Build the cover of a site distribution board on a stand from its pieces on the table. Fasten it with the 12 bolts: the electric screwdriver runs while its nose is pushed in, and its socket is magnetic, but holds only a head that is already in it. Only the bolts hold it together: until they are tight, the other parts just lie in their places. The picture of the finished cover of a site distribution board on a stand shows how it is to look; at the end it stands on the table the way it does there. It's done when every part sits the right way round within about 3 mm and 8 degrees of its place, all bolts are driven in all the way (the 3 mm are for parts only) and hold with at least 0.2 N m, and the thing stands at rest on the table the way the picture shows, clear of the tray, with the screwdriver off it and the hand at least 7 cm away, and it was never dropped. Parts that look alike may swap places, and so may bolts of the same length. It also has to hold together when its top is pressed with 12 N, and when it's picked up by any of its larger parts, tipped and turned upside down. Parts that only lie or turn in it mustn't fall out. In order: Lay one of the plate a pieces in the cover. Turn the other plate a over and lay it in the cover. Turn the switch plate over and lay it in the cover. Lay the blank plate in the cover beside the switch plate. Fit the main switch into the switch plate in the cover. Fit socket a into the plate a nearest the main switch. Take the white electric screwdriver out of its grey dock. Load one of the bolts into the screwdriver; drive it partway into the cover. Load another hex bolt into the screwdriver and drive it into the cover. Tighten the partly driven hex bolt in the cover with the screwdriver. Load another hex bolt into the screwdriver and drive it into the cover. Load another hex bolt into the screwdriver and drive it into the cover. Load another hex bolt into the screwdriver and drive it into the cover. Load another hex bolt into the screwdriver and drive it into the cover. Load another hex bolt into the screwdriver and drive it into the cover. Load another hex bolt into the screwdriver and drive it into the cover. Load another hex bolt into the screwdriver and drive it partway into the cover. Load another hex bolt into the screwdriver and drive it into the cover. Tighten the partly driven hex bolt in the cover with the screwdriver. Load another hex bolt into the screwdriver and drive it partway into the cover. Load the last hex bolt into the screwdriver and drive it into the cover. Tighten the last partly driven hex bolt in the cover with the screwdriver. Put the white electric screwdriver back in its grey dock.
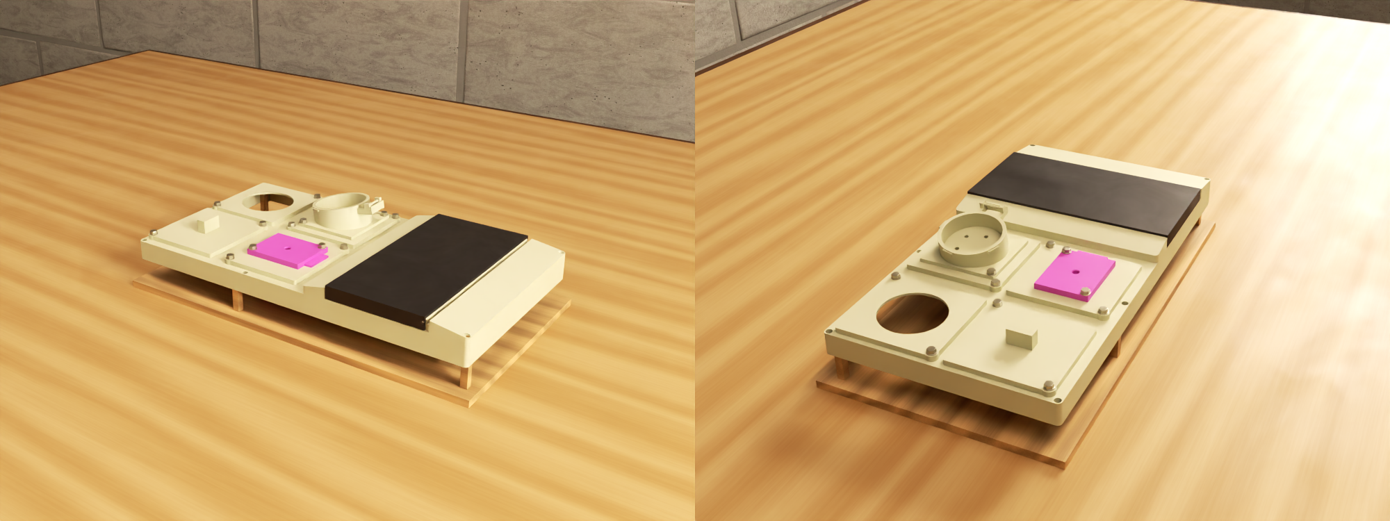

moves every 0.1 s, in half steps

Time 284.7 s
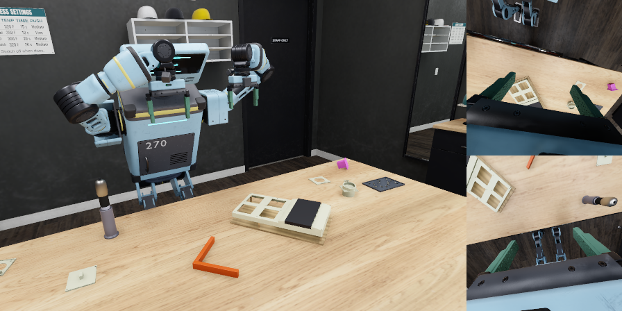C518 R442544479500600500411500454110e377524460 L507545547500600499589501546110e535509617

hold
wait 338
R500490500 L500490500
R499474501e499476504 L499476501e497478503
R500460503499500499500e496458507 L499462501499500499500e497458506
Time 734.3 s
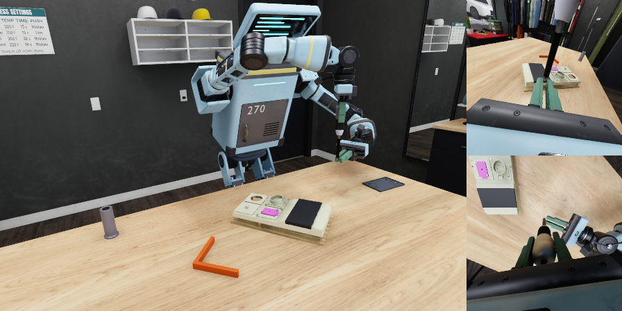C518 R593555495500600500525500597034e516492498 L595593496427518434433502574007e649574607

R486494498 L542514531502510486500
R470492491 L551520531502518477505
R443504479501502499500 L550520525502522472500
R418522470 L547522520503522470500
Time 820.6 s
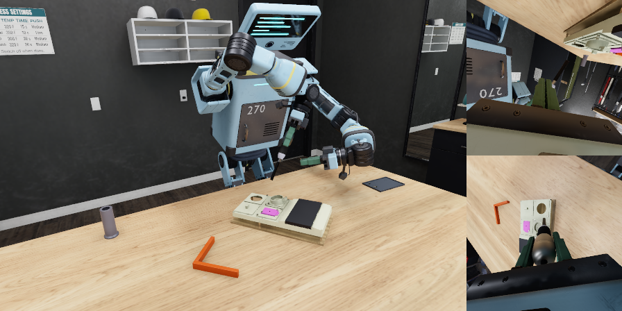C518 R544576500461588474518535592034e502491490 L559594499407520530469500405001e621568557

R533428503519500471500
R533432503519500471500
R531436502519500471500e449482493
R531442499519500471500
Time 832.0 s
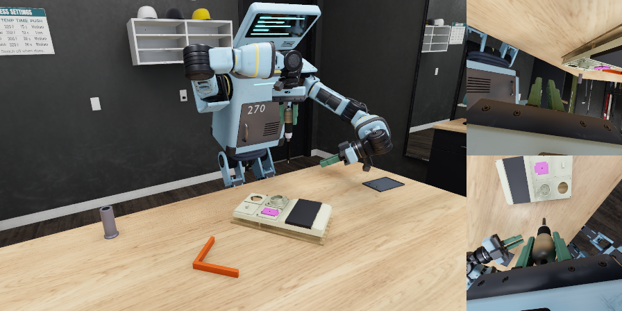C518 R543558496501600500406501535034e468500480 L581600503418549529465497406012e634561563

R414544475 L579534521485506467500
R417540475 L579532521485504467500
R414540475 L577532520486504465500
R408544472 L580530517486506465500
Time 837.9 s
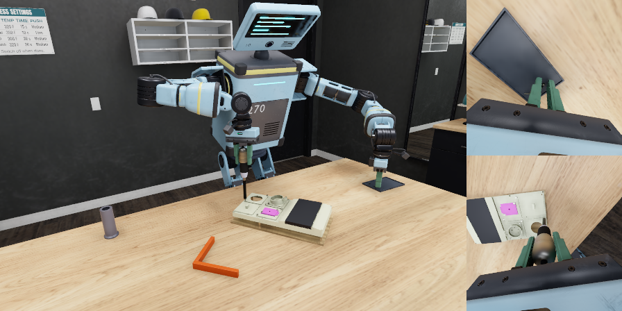C518 R503587482500600500407500535034e427520488 L647633519500600500450500413012e656553591

L500506500
L499506501
R500500500 L499506501
R501502499 L500506500
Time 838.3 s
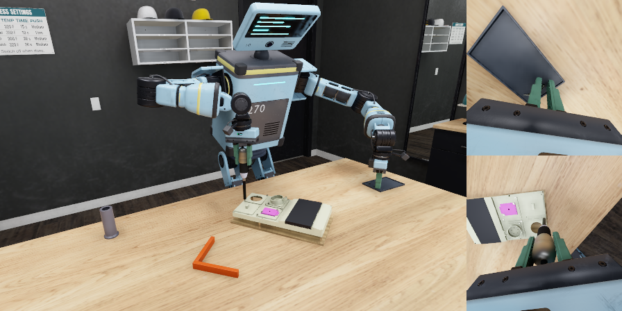C518 R503587482500600500406500535034e427520488 L647634519500600500450500413012e656553591

hold
L500502500
L500502500500500500488
hold
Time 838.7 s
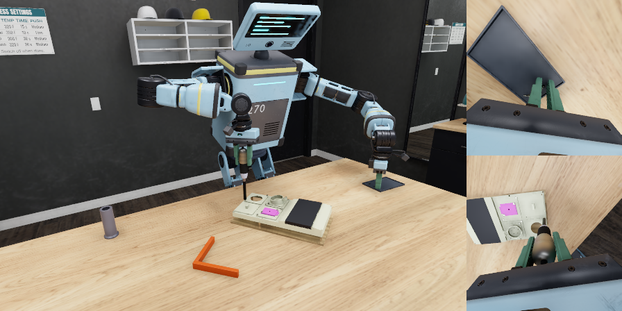C518 R503588482500600500406500535034e427520488 L647635519500600500450500413006e656553591

hold
hold
hold
L506500503
R501498501 L510498507
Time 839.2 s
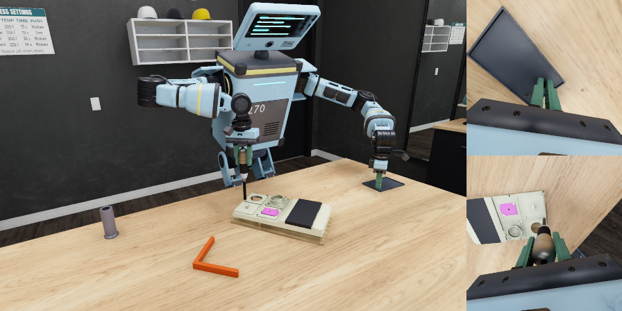C518 R503588482500600500406500535034e427520488 L648635519500600500450500413006e656553591

L513498509
R499500501 L510502510500500500515
L509502508500500500506
R499500499
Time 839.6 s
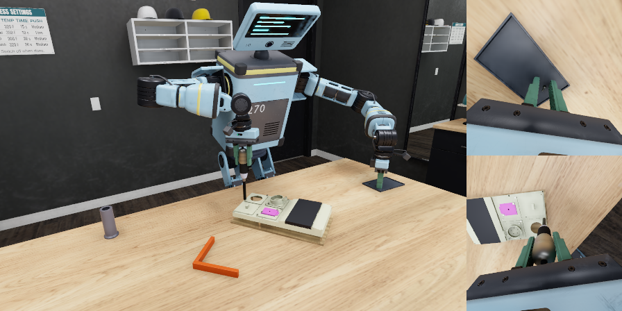C518 R503588482501600500406501535034e427520488 L650635521500600500450500413013e657553593

hold
hold
L496494502500502500500
R500500500 L492484503500508500500
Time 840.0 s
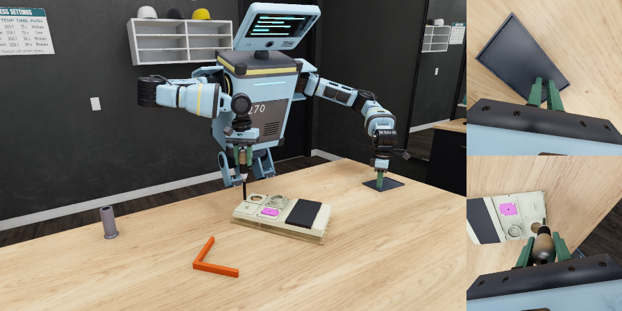C518 R503588482500600500406500535034e427520488 L649634521500600500449500414012e657553593

L486484509500516500500
L482492513500522500500
L485498513500516500500
L495500506500508500500
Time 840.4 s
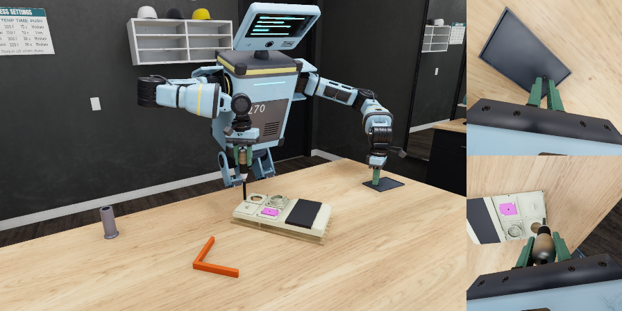C518 R503588482500600500406500535034e427520488 L646632524500600500439500421012e658551595

hold
hold
R500500500
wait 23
R500502500 L497502500500490500500e503494497
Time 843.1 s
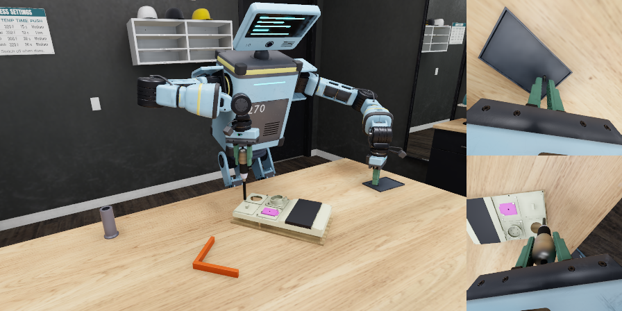C518 R503588482500600500406500535034e427520488 L646632524500600500438500421012e658551595

R500506500e501496499 L497502500500476500500
R500510500 L497502500500468500500
R500510500 L497502500500466500500
R500510500 L499504501500476500500
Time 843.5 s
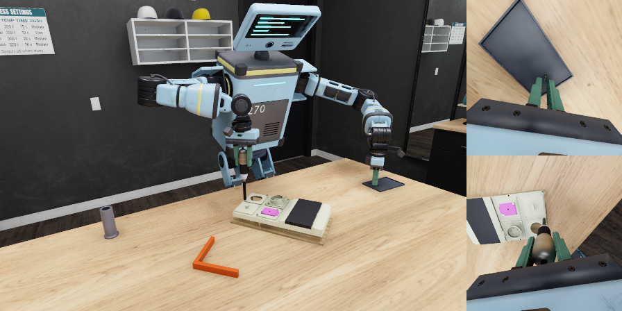C518 R503589482500600500406500535034e427520488 L646633524500600500456500410012e658551595

L499504499
L499504499
L499504499
L500506500
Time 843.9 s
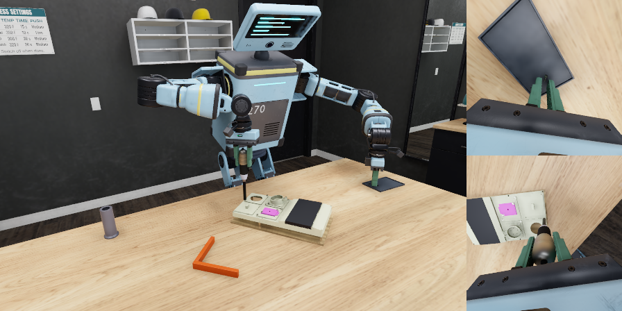C518 R503589482500600500406500535034e427520488 L645634524500600500460500408012e658552595

L500506500
R501508499 L501506501
L501504501
L500504500
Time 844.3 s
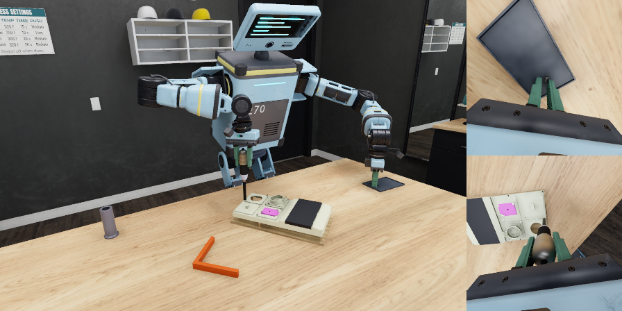C518 R503589482500600500406500535034e427520488 L645635524500600500460500408012e658553595

L500502500500500500488
hold
hold
hold
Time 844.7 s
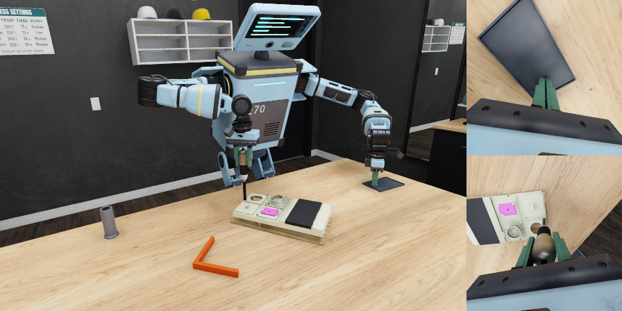C518 R503589482500600500406500535034e427520488 L646635524500600500460500408001e658553595

hold
R500508500
hold
hold
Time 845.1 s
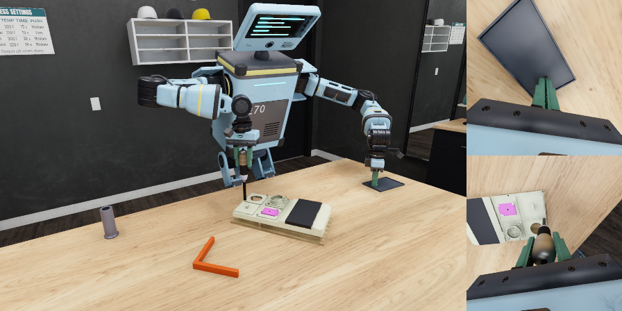C518 R503589482500600500406500535034e427520488 L646635524500600500460500408001e658553595

hold
hold
hold
hold
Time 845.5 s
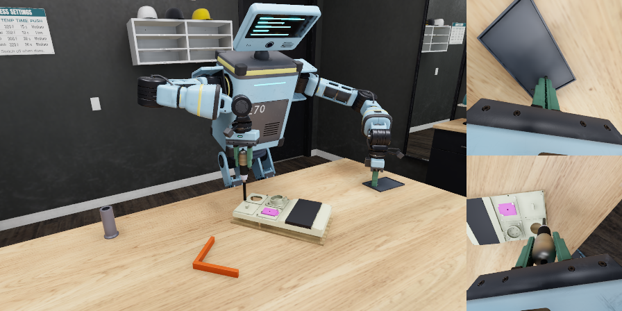C518 R503589482500600500406500535034e427520488 L646635524500600500460500408001e658553595

hold
hold
R500508500
hold
